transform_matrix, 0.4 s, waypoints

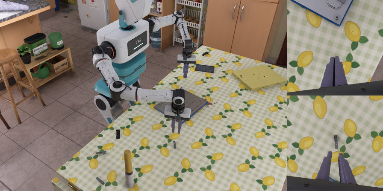R 576 -254 102, -5 11 -99, -93 -37 1, 20. L 328 330 50, 1 -2 -100, -89 -45 0, 2. Base. Camera 1045 -1211 1153, -46 65 -61, 82 57 -2
right matrix: 0.363 -0.930 -0.049 0.576 -0.924 -0.366 0.105 -0.254 -0.116 0.007 -0.993 0.102; gripper: 0.020
left matrix: 0.451 -0.893 0.011 0.328 -0.893 -0.451 -0.016 0.330 0.020 -0.003 -1.000 0.050; gripper: 0.002
base: 0.000 0.000 0.000

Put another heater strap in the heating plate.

right matrix: -0.156 -0.977 -0.145 0.536 -0.948 0.107 0.301 -0.180 -0.278 0.185 -0.943 0.113
left matrix: 0.062 -0.994 0.093 0.347 -0.980 -0.079 -0.184 0.249 0.190 -0.079 -0.978 0.070; gripper: 0.000
